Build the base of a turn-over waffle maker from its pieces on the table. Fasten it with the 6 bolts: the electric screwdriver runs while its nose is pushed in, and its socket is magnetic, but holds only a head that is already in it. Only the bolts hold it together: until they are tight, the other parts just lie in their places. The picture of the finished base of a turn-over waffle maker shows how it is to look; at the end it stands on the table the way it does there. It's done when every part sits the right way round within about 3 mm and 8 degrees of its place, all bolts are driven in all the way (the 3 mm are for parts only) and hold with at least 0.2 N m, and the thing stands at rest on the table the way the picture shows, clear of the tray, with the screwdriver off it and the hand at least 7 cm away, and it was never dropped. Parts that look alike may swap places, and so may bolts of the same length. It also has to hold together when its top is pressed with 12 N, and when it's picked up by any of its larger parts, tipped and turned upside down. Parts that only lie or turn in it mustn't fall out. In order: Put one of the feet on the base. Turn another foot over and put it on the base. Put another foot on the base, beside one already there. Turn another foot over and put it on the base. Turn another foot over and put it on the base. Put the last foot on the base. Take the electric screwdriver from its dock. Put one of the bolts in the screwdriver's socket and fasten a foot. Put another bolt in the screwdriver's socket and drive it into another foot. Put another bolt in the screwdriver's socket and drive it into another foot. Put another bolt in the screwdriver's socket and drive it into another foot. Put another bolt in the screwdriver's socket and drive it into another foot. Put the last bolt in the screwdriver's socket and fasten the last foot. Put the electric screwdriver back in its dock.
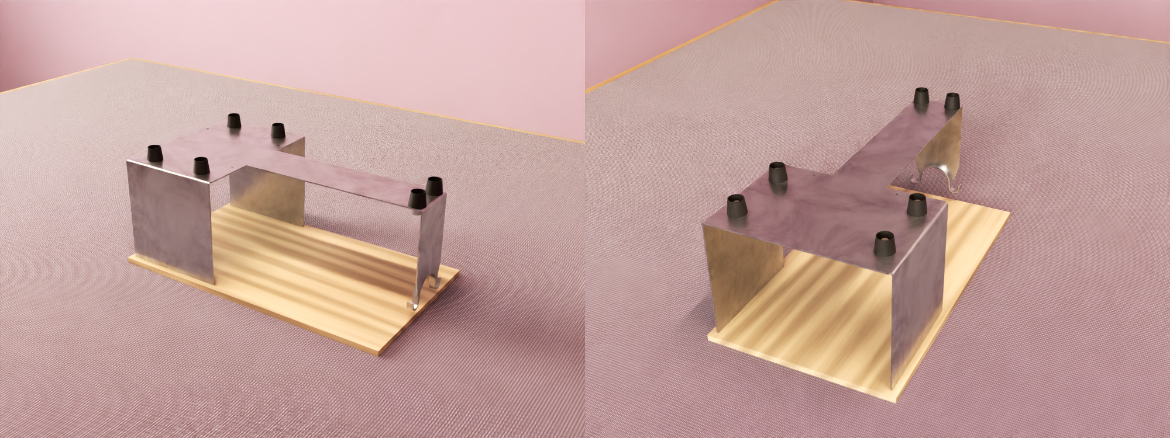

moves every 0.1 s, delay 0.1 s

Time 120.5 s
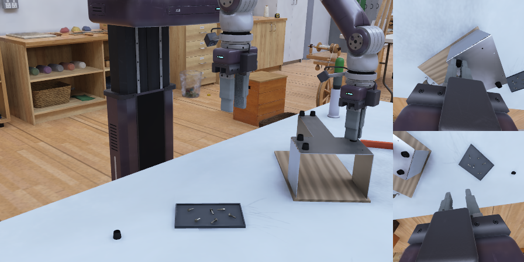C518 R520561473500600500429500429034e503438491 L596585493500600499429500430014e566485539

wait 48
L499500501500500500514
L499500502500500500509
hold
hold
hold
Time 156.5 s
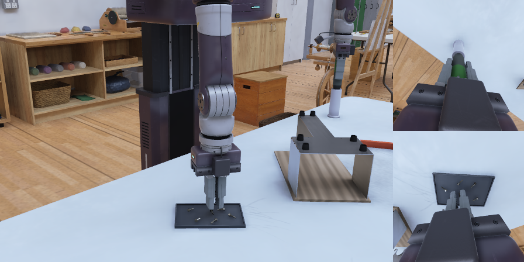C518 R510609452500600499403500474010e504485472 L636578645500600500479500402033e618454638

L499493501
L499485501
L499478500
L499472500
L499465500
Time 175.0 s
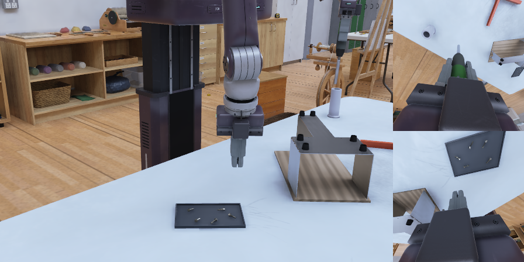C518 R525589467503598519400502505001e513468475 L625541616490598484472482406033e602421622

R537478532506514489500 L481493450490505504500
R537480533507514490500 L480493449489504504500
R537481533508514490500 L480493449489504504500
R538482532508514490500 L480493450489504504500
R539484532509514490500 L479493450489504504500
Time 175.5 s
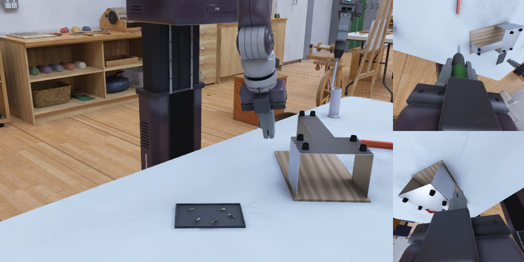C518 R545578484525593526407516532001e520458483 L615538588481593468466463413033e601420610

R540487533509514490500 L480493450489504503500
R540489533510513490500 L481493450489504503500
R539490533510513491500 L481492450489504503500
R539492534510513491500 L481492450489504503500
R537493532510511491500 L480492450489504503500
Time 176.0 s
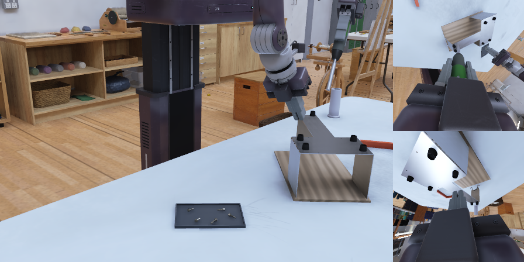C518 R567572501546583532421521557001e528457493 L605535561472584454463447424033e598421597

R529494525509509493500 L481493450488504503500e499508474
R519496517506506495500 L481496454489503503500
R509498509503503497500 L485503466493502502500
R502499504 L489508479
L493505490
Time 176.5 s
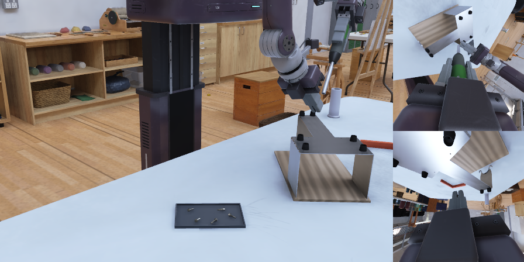C518 R579571511557575535430521569001e534460500 L596536538466575444461434435033e597426584

hold
L499498501499500500500
hold
R499499500
hold
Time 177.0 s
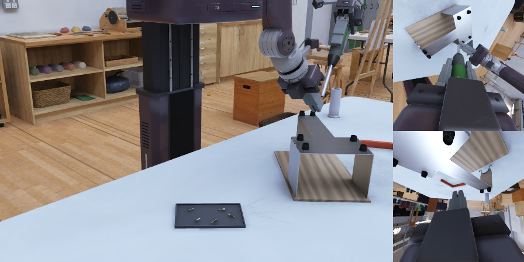C518 R579570511557574535430521568001e534460500 L595537537466575443461434436033e596428582

hold
hold
hold
hold
hold
hold
hold
hold
hold
L499498501
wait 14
L499499500
L497500498
L495502496
L496502497
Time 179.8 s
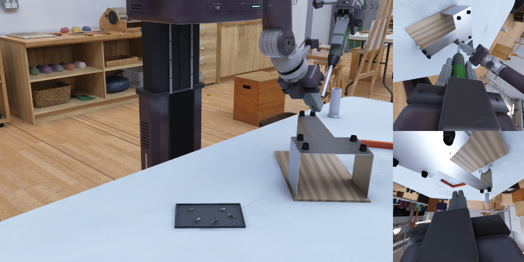C518 R579570511557574535430521569001e534460500 L595537536466575443461433436033e596428581

R499498500 L496501498
L497501498
R499499501 L498501499
L498500500
L498500499
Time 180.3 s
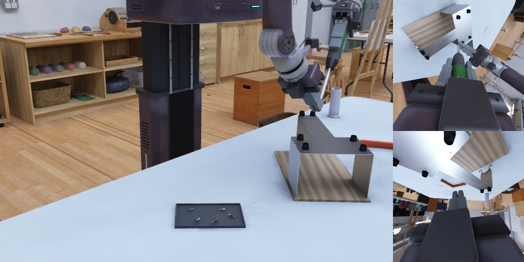C518 R579570511557574535430521569001e534460500 L593539534466575443462434436033e596430579

hold
hold
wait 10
L498500500
L498501499
L497502498
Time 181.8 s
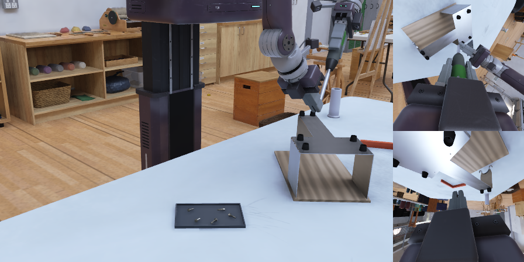C518 R578571511557575535430521569001e534460500 L593539534466575443461434436033e596430579

hold
L498501499
hold
L498500499
hold
L499498501
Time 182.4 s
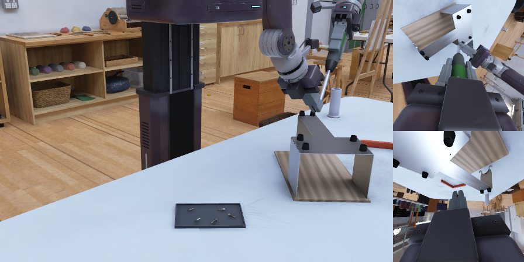C518 R578571510557575535430521569001e534460500 L593540534466575443461434436033e596430579

L500497502
hold
L499498501
hold
hold
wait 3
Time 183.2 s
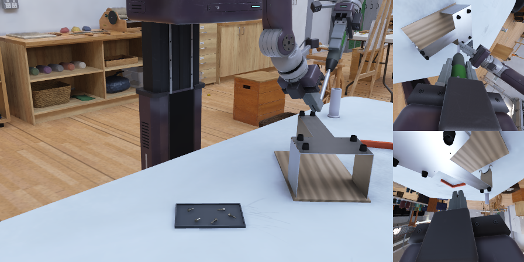C518 R579570511557574535430521569001e534460500 L593539534466575443461434436033e596430579

hold
hold
hold
hold
hold
L499498501
hold
hold
L499498501
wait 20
R499500500500500500514
R499500500500500500508
R499499501500500500497
R499499501500500500497
hold
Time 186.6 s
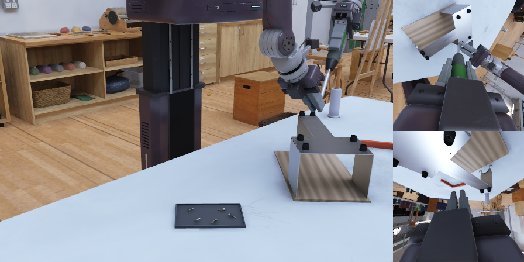C518 R579570511557574535430521569009e534460500 L593539534466575443461434436033e596430579

hold
hold
hold
hold
hold
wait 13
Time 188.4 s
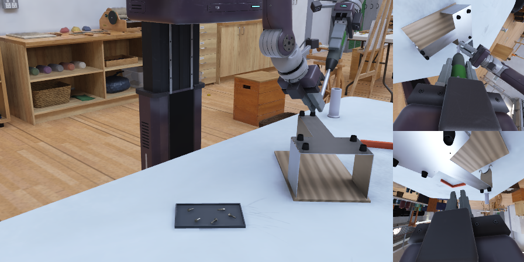C518 R579570511557574535430521569011e534460500 L593539534466575443461434436033e596430579

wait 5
R498499500 L499498500
R492497495500501500500 L497495497502500499500
R483494487500501502500 L494493494504500497500
R472497479501503507500 L488493487507500495500
R463504473502506512500 L484495480509500494500
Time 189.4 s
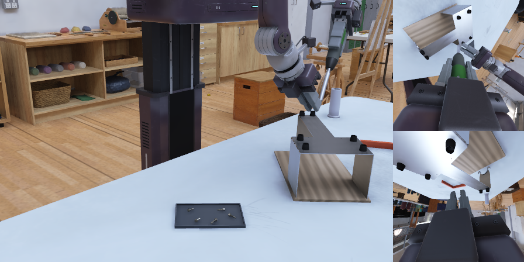C518 R574569507555576535431519570011e532458497 L592538532468578447460438433033e593428578

R459508470502508516500 L481496474511500493500
R458510470502509518500 L480497471512500493500
R458511470501509519500 L480498471512500493500
R459513470501509519500 L479498471512500493500
R460515471500510518500 L479497470512500493500
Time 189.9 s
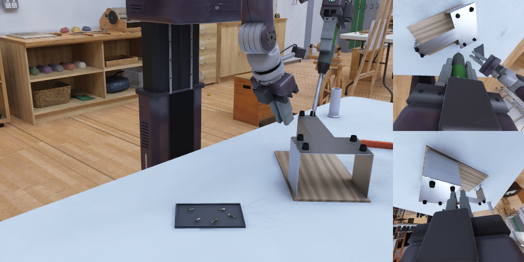C518 R552574491536588531440497580011e523456487 L582537517480592467452461421032e579422565

R459518472499510518500 L479497469511500493500
R460521473498510519500 L479498470510500493500
R462523474498511519500 L480498471510500493500
R463524474497511518500 L482498473510499493500
R462525473496511517500 L485499477509499493500
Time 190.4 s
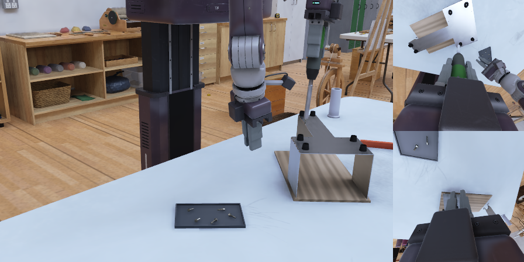C518 R531585476511596526461480590011e517461477 L570537500493599488448486416032e565425551

R464526472493512516500 L488503483507499495500
R465527473490514513500 L491506489504500497500
R470530475486517506500 L496504496502500499500
R477532479482518500500
R486529487486513498500 L500498502500500500500
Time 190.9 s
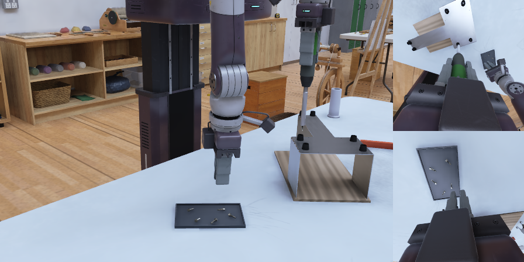C518 R513601461498599510490490599011e510475472 L565539493500600498448499415033e558433544

R494523495492507498500
R498514498
R499505500
hold
hold
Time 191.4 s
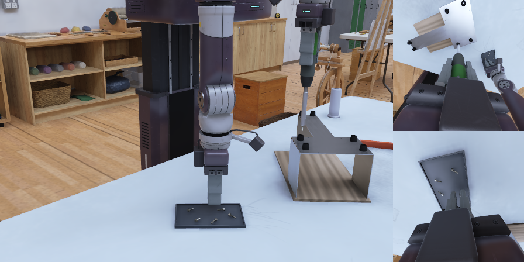C518 R510610458500600500500500600011e506484471 L565539493500600499448499415033e558433544

hold
hold
hold
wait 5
L499499502
L499500503
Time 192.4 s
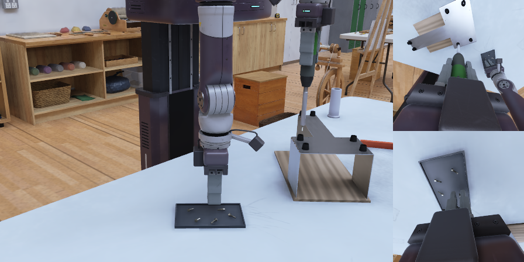C518 R510610458500600500500500600011e506484471 L565539493500600498448499415033e558433544

L498502504
L498504503
L499506503501500500500
L500505502
L500503502
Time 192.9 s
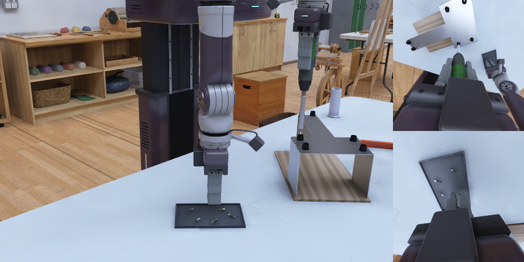C518 R510610458500600500500500600011e506484471 L564542494500600499448500415033e558435543

L500502502
L500501502
hold
hold
hold
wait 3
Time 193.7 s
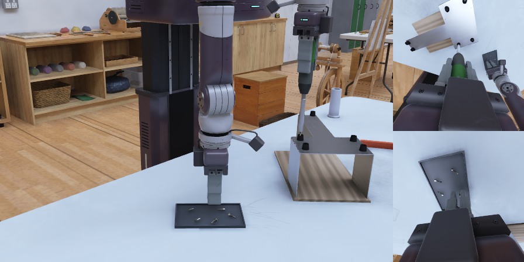C518 R510610458500600500500500600011e506484471 L564544494500600499448500415033e558436542

hold
hold
hold
L500499502
L500500502
L500500502
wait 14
L500497501
L500496501
L500497501
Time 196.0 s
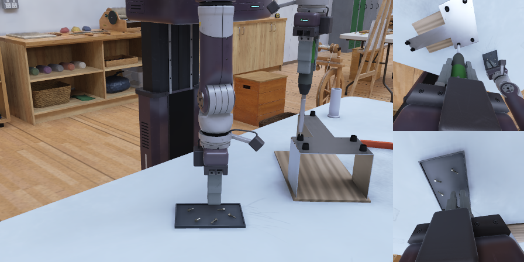C518 R510610458500600500500500600011e506484471 L564544494500600499448500415033e558436542

hold
L500500502
L500500502
L500500501
hold
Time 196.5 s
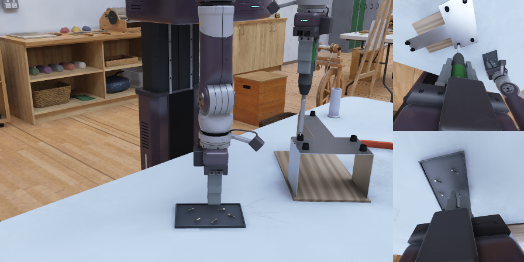C518 R510610458500600500500500600011e506484471 L564544494501600499448500415033e558436542

hold
hold
hold
L500498502
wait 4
L500499502
L500500502
L500501503
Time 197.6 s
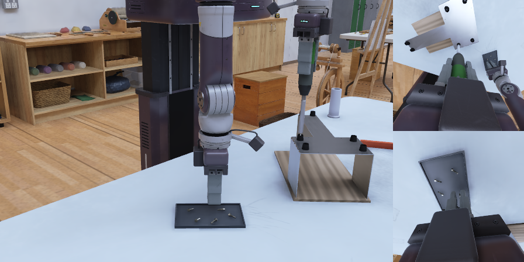C518 R510610458500600500500500600011e506484471 L564545494500600499448500415033e558437542

hold
L500500502
L500500502
L500501502
hold
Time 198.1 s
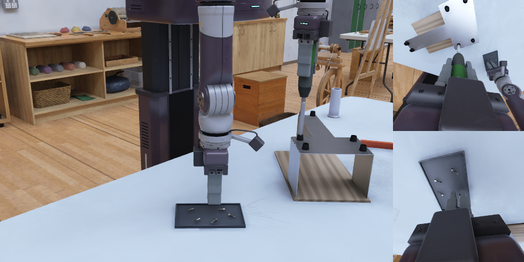C518 R510610458500600500500500600011e506484471 L564546494500600499448500415033e558437542

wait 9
L500499501
L500499500
L500499499
hold
L500499500
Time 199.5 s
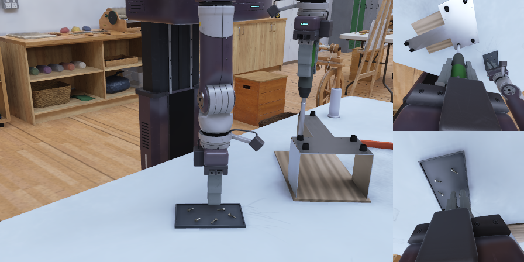C518 R510610458500600500500500600011e506484471 L564546494500600500448500415033e558438541

L500499500
L499499501
L498499503
L499499504
L500499504
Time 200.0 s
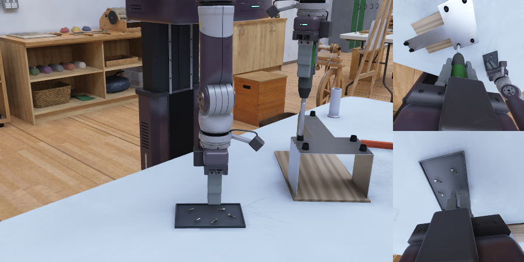C518 R510610458500600500500500600011e506484471 L564546493501600499448500415033e558438541

L501499503
L502499503500500500500
L502499501
L501499500
L500499499
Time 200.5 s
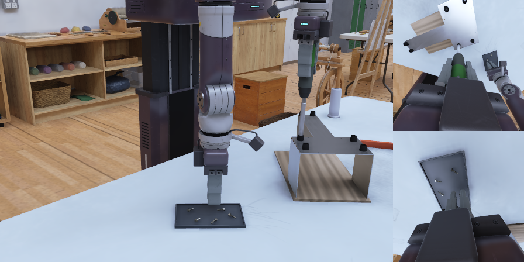C518 R510610458500600500500500600011e506484471 L565546494500600499448499415033e558437542

hold
L499499501
L499499502
L500499502
hold
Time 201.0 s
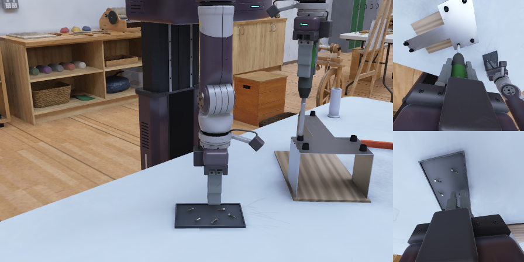C518 R510610458500600500500500600011e506484471 L564546494501600499448500415033e558438541

hold
hold
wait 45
R500500501
R501504501 L500500502
R502509502500501500500 L499500502
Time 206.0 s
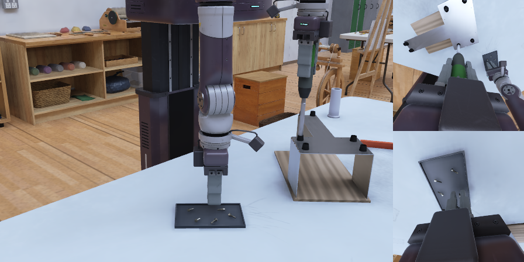C518 R510610458500600500500500600011e506484471 L564546494500600499448499415033e558438541

R502509501 L499501502
R501507501 L500502502
R501504500 L500503502
R501503501 L500503502
R501502501
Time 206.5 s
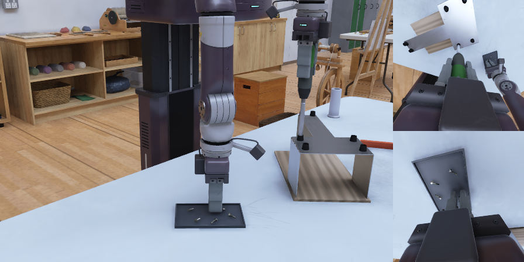C518 R511615458500600500500500600011e506489472 L564547494501600499448499415033e558438541

R500501501
hold
L500503502
hold
hold
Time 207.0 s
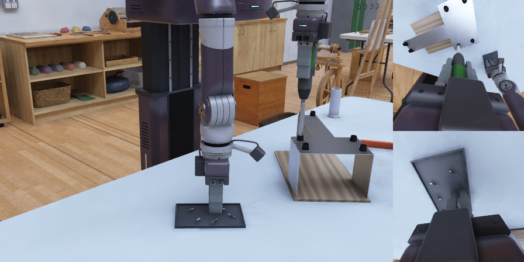C518 R511615458500600500500500600011e506490472 L564547494501600499448499415033e558438541

hold
hold
hold
hold
hold
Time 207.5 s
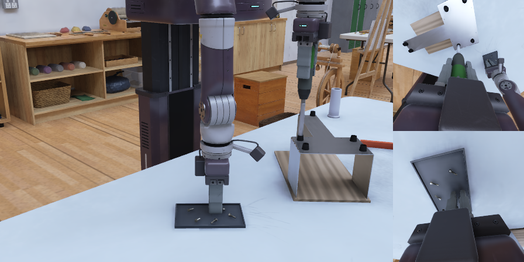C518 R511615458500600500500500600011e506490472 L564547494501600499448499415033e558438541

hold
hold
hold
hold
hold
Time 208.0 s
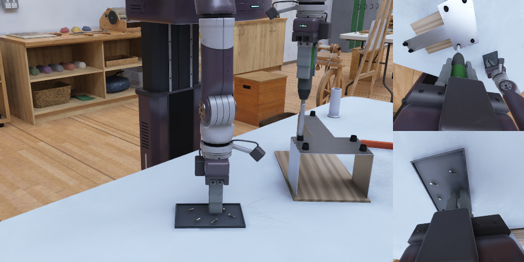C518 R511615458500600500500500600011e506490472 L564547494501600499448499415033e558438541

hold
hold
hold
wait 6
R500499501500500500497
R500499501500500500508 L500502502
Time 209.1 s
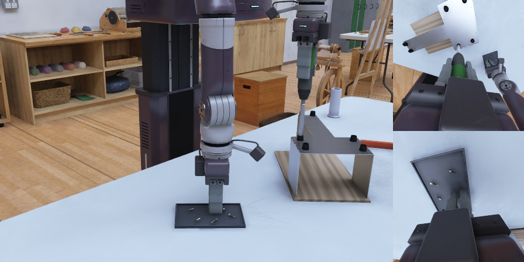C518 R511615458500600500500500600011e506490472 L564547494501600499448499415033e558438541

L501503502
R500499501499500500497
hold
R500499501500501500497
L500503503
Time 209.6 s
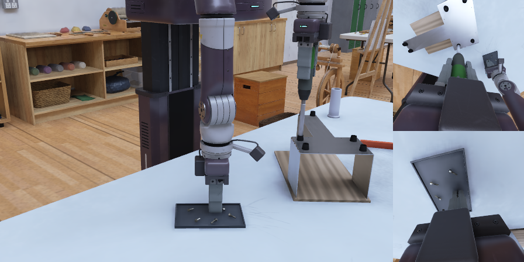C518 R511615458500600500501500600002e506490472 L564547494501600499448499415033e558439541

R500499501500500500500
R500499501500500500508
hold
hold
L500503502
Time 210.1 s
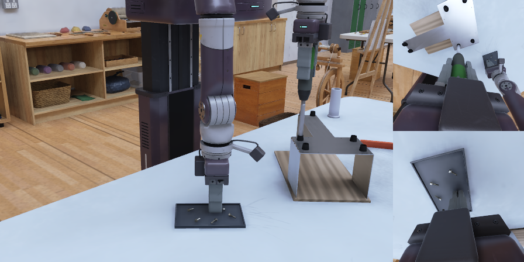C518 R511615458500600500501500600002e506490472 L564548494501600498448499415033e558439541

hold
hold
hold
hold
hold
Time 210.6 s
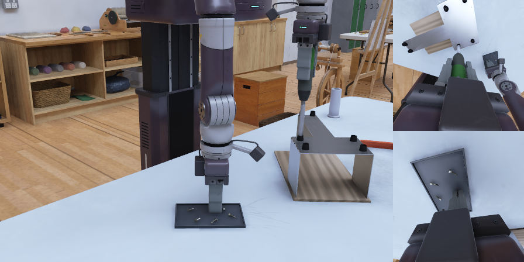C518 R511615458500600500501500600002e506490472 L564548494501600499448499415033e558439541

R501500501
R501501501
R500502501 L500503502
R500504501
R500505501
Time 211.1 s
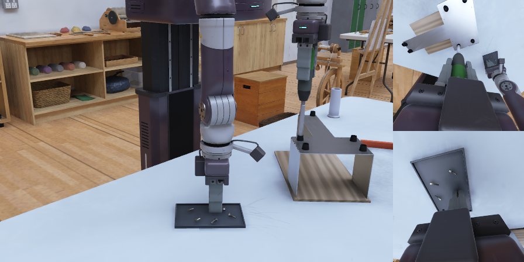C518 R511615458500600500501500600002e506490472 L564548494501600498448499415033e558439541

R500507501
hold
hold
R500505501 L500503501
R500502501
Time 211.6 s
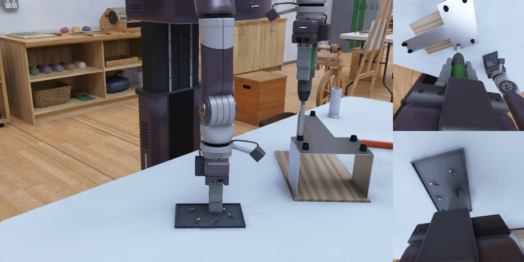C518 R511615458500600500501500600002e506490472 L564548494501600498448499415033e558439541

R500495501
R500487501
R500481501 L500500503
R500481502 L500498503
R500487502 L500498503500498500500
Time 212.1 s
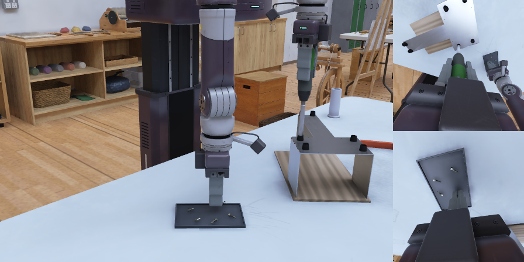C518 R511610458500600500501500600002e507485472 L564548494501600499448499415033e558439541

L500498502500497500500
L500499502500497500500
hold
hold
hold
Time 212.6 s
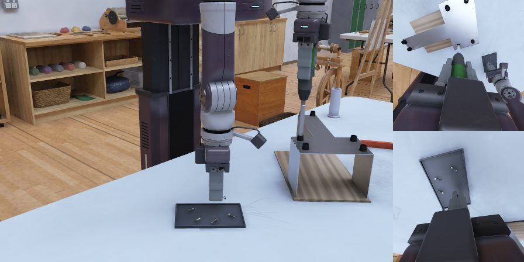C518 R511608458500600500501500600002e507482471 L564547494501600498451499413033e558438541

hold
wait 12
L500498502
L500497502
L500495502
hold
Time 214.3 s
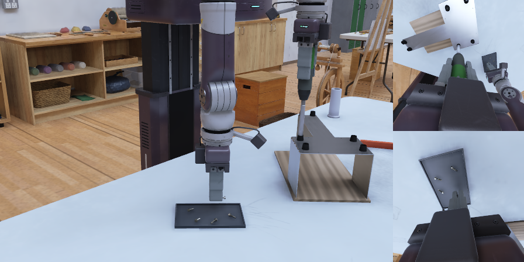C518 R511608458500600500501500600002e507482471 L564547494501600498451499413033e558438541

hold
hold
hold
L500498501501500500500
hold
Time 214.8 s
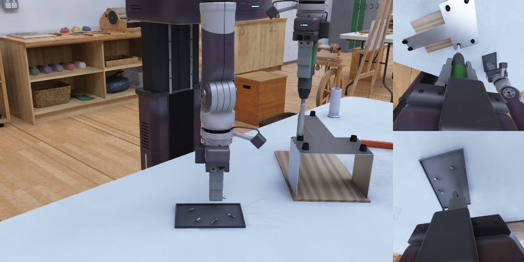C518 R511608458500600500501500600002e507482471 L564547494501600499451499413033e558438542

hold
hold
hold
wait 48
R501496502500499500490 L500496502
R503486505503496502500 L500488502
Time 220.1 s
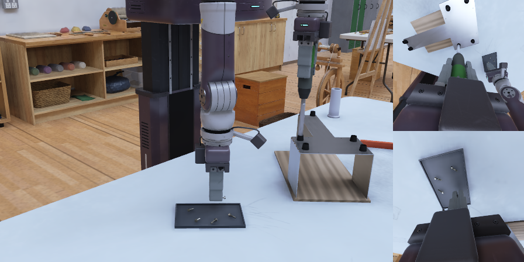C518 R511608458500600500501500600002e507482471 L564547494501600499451500413033e558438541

R508475510508492503500 L502480504499500500500
R516466518513486503500 L507480511496500502500
R525463525516482500500 L512484519493501505500
R533466530513483494500 L516488525490501507500
R538471532508486488500 L519490529489501507500
